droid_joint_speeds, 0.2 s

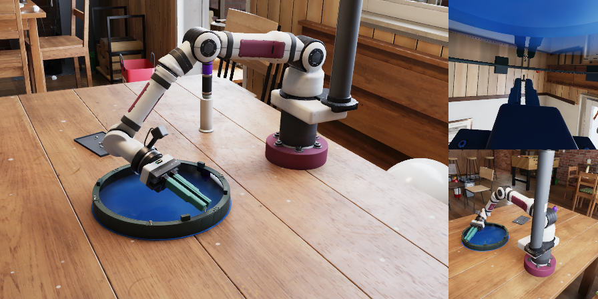R joints -1 75 65 21 111 -1, 392 214 62, -45 83 -33, -88 -47 0, 6. Camera 787 1018 585, -44 -80 -41, -88 47 3

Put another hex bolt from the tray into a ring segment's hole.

[0.04, -0.15, 0.42, 0.06, -0.18, -0.15, 1.00]
